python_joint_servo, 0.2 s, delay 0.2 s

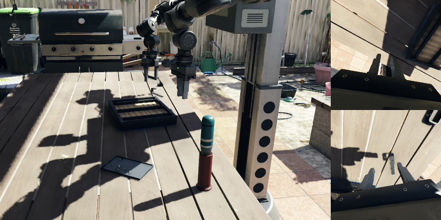R joints 55 52 -86 113 -72 -28 23, 385 -322 92, 3 4 -100, -85 -52 -4, 62. L joints 86 44 -113 129 -71 -19 8, 368 280 181, 0 0 -100, 25 -97 0, 28. Torso joints 853. Base. Camera 688 1414 543, -21 -92 -34, -98 21 2
right.servo_j([0.965, 0.909, -1.494, 1.967, -1.265, -0.491, 0.404])
right.gripper.move(0.062)
left.servo_j([1.498, 0.763, -1.979, 2.258, -1.236, -0.326, 0.132])
left.gripper.move(0.028)
torso.move(0.853)
base.move(0.000, 0.000, 0.000)

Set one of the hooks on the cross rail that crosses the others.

right.servo_j([0.964, 0.937, -1.529, 1.948, -1.261, -0.495, 0.484])
left.servo_j([1.496, 0.762, -1.980, 2.257, -1.236, -0.328, 0.131])
